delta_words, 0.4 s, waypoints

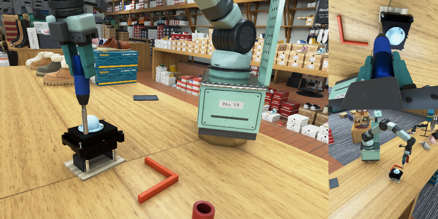R -188 94 539, 9 98 19, -90 0 44, 34. Camera 389, 1 32 95, 100 -4 0

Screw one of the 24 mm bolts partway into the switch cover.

R left 12 down 11 away 17 tipaway 0 close 10
